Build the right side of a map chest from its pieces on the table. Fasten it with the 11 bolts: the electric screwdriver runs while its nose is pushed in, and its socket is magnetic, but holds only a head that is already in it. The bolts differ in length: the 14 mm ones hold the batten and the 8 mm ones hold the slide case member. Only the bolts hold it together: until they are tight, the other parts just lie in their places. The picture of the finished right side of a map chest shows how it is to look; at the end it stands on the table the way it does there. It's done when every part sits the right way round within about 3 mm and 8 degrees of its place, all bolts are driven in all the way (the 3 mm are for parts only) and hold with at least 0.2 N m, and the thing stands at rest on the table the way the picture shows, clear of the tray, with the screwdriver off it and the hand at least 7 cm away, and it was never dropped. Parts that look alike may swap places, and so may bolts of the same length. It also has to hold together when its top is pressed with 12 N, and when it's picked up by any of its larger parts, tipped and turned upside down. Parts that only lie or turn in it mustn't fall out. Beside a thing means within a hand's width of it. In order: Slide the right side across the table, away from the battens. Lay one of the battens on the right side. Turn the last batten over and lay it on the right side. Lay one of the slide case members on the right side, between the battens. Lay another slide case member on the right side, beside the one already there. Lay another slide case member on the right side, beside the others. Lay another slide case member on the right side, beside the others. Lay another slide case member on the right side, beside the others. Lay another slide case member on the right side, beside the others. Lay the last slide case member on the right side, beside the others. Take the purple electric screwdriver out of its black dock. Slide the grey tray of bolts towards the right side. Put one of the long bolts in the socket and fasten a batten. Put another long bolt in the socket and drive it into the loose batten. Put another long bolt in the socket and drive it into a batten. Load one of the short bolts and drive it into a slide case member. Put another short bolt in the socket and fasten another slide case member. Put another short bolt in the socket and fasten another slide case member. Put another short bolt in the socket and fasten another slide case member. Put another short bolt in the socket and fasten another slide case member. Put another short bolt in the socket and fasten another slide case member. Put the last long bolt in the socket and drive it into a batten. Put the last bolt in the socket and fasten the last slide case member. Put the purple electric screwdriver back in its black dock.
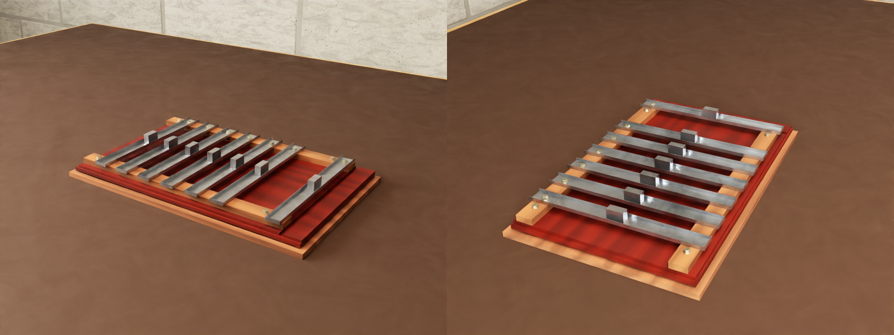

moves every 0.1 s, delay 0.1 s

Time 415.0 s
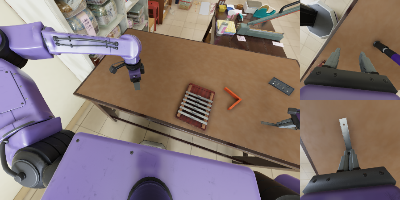C562 R688647291501600500520500598007e634570231 L482610338500600501479499598059e406538307

R445496535500505501500 L491469539499477500500
R443499535500505501500e500500502 L491481552499468500500
R442500536500505500500 L490491561500462501500
R443500538500505500500 L489498566500458501500
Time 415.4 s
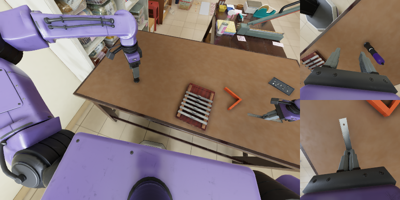C562 R670645302500600500526500597007e634569229 L480600351500600500454500589059e408533305

R444500539500505501500 L488501567501458501500e530503517
R444501538500505501500e498492525 L490502563501461500500
R443501536500505501500 L493501556501466500500
R442501536501505500500 L495501542501474500500
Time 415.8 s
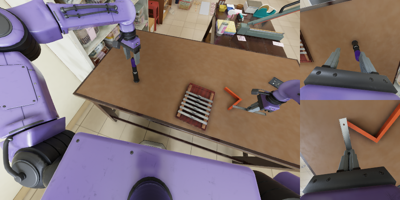C562 R652645314500600499531500595007e634566235 L476600372499600499420500560059e418533310

R443501536501505500500 L497500528501482500500
R442500538501505500500 L498500515
R441500539500505501500e488491541
R441499539500505501500
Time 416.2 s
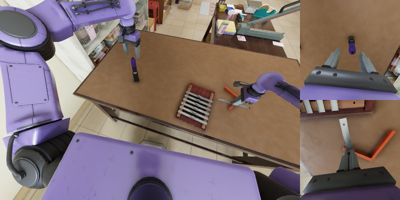C562 R634646326501600500537500593007e632564245 L475600381499600500410500543059e425536314

R442499539500505501500
R443499539501505500500 L500501500
R442500539501505500500e476495544
R443501537501505500500
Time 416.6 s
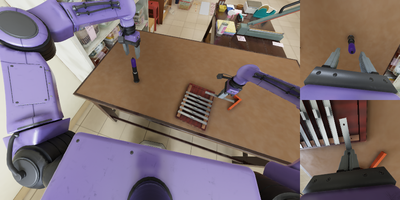C562 R615646339500600499542500591007e626561260 L475601381499600500409499542059e426536314

R446504534500504500500
R455507528500503500500
R464509521500502500500e480505526
R476508515
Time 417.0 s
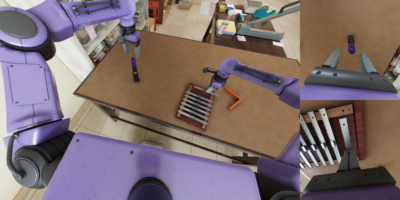C562 R599647350500600499546501589007e618560274 L475600381500600500409499542059e426536314

R486506509
R493503505
hold
hold
